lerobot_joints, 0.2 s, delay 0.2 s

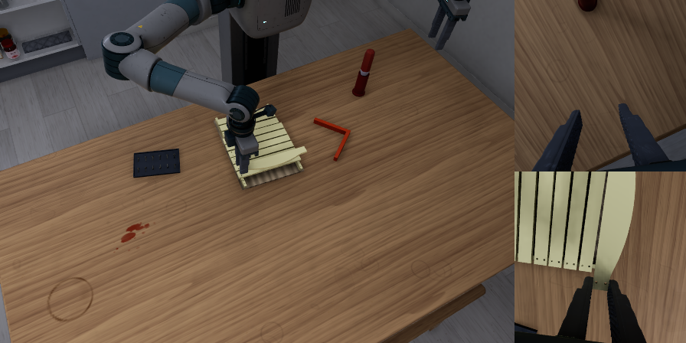R joints 106 58 -107 103 -83 86 140, 588 -381 116, 0 -1 -100, 99 -11 0, 21. L joints 95 68 -72 117 -78 109 -59, 481 400 220, 0 0 -100, -94 34 0, 52. Torso joints 581. Base. Camera 1240 -688 1133, -50 27 -82, 46 89 2
{"right_j1.pos": 106.4, "right_j2.pos": 57.7, "right_j3.pos": -106.6, "right_j4.pos": 102.7, "right_j5.pos": -82.7, "right_j6.pos": 86.1, "right_j7.pos": 139.9, "right_grip.pos": 17, "left_j1.pos": 95.3, "left_j2.pos": 68.5, "left_j3.pos": -72.1, "left_j4.pos": 117.4, "left_j5.pos": -77.5, "left_j6.pos": 108.9, "left_j7.pos": -58.9, "left_grip.pos": 41, "t1.pos": 580.6, "forward.pos": 0.0, "left.pos": 0.0, "turn_left.pos": 0.0}

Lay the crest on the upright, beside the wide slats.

{"right_j1.pos": 105.8, "right_j2.pos": 57.7, "right_j3.pos": -106.7, "right_j4.pos": 102.8, "right_j5.pos": -83.1, "right_j6.pos": 85.6, "right_j7.pos": 140.0, "right_grip.pos": 14, "left_j1.pos": 95.2, "left_j2.pos": 68.5, "left_j3.pos": -72.1, "left_j4.pos": 117.4, "left_j5.pos": -77.5, "left_j6.pos": 108.8, "left_j7.pos": -58.8, "left_grip.pos": 41, "t1.pos": 580.9, "forward.pos": 0.1, "left.pos": 0.0, "turn_left.pos": 0.0}
